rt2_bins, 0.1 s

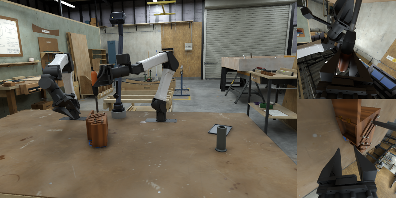R 389 -97 130, 14 61 -78, -25 78 57, 40. L 335 -6 271, 66 -74 -9, 74 67 0, 29. Camera 1331 450 419, -96 -17 -21, -17 99 -3

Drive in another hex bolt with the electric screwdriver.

0 128 128 128 128 128 128 118 128 128 128 128 128 128 189
